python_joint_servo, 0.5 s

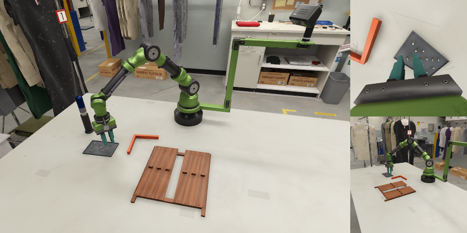R joints 43 39 -3 90 -11 59 65, 344 -330 46, 2 2 -100, 78 -62 1, 24. Camera 987 174 691, -80 -21 -56, -24 97 -2
arm.servo_j([0.744, 0.687, -0.048, 1.571, -0.199, 1.036, 1.137])
arm.gripper.move(0.024)

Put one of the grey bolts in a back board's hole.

arm.servo_j([0.731, 0.697, -0.056, 1.592, -0.188, 0.992, 1.175])
arm.gripper.move(0.010)
